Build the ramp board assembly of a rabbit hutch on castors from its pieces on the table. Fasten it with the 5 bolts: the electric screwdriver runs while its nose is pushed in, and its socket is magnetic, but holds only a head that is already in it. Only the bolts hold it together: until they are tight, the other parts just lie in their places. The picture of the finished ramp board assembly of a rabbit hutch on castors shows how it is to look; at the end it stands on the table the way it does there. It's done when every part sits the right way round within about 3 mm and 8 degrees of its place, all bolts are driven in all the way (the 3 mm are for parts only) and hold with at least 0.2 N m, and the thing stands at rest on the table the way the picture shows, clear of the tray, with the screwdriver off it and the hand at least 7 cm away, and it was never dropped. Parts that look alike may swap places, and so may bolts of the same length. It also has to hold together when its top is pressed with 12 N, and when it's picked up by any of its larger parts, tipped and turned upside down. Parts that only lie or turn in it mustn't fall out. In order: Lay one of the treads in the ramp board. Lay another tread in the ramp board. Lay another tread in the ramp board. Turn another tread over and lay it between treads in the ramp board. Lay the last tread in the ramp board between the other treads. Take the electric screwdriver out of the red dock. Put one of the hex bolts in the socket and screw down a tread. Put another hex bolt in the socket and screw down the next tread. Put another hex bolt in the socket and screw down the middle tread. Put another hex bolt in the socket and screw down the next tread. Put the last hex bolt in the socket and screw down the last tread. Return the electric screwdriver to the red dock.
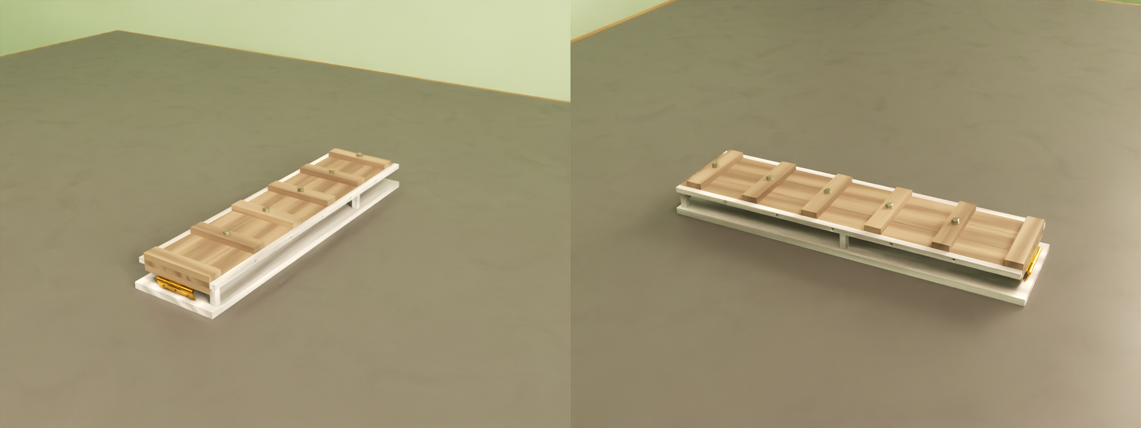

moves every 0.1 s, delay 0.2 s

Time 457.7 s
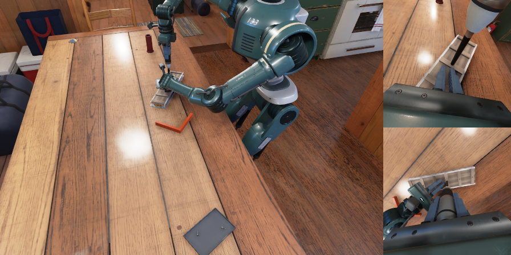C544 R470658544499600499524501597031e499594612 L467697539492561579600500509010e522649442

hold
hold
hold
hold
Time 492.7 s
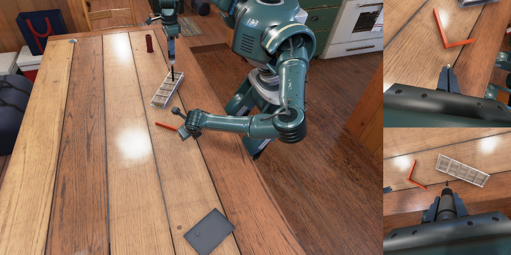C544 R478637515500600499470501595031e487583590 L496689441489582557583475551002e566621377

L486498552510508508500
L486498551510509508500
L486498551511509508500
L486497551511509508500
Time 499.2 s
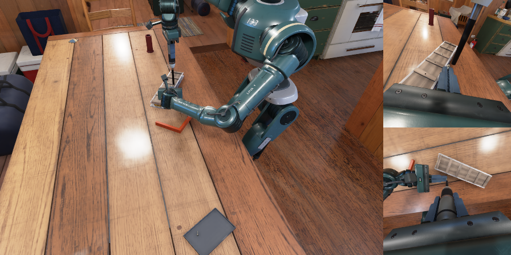C544 R478642515500600499470501595031e486585590 L475686515500538593600499501002e533652417

R495501498
R496501499
R498502500
R499502500
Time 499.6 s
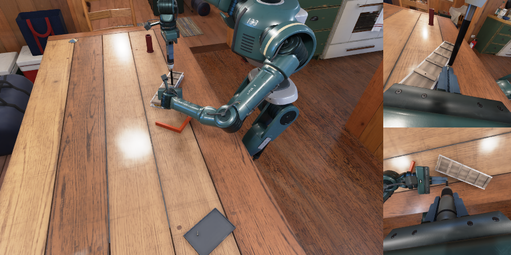C544 R476643514500600499470501595031e486586589 L475686515500538593600499501002e533652417

R500502500
R500501500e501497501
hold
hold
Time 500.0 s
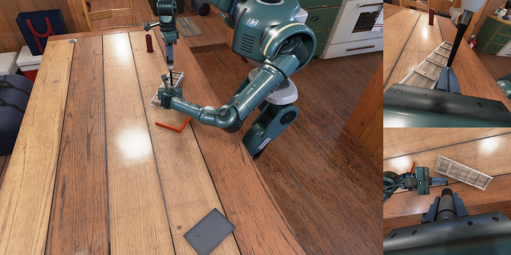C544 R475644514500600499470501595031e486586589 L475686515500538593600499501002e533652417

hold
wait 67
L500500500500500500514
L500500500500500500508
hold
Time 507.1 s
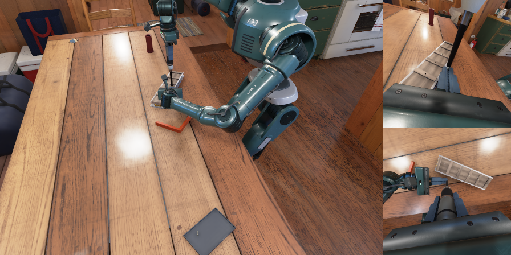C544 R475644515500600499470501595031e486585589 L475686515500538593600499501002e533652417

hold
L500499497
L500497492
R499500502 L497497492498500500500
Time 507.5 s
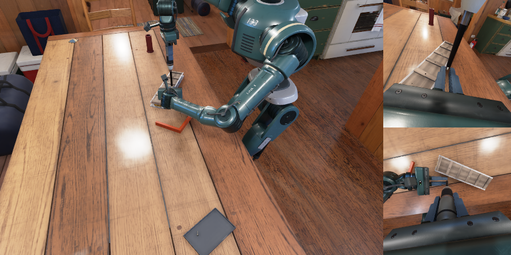C544 R475644515500600499470501595031e486585589 L475686515500538593600499501010e533652417

R496502507 L492501500494500500500
R492504515 L486507512489501500500
R487506522 L481512523487501500500
R485507526 L480515527486500500500
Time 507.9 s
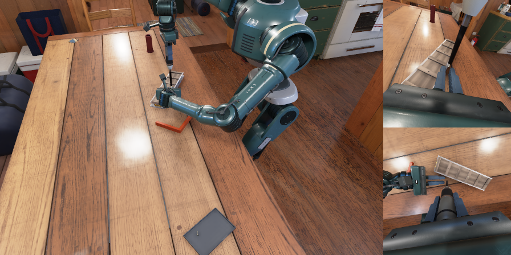C544 R474645516500600499470501595031e486586590 L473686513500543590600499501010e532650416

R484508527 L482516525487499501500
R487511523500500501500 L486516518490499501500
R492516514 L493516509495500500500
R496517506 L498514502
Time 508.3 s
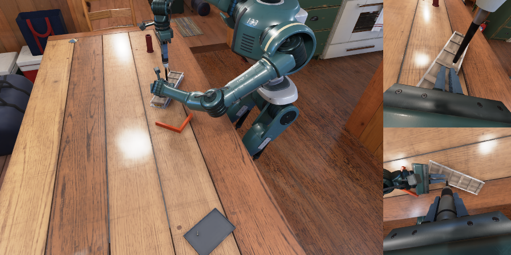C544 R468648527500600499470501595031e489589598 L465692524500560580600500500010e521643430

R499512502 L500509500
R500507501 L500505500
R500503500
hold
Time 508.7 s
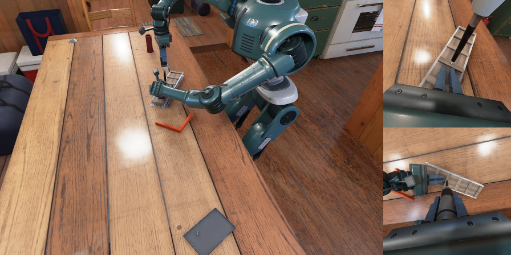C544 R466655530500600499470501595031e490593601 L464697525500561579600499500010e520644435

L501504499
hold
hold
hold
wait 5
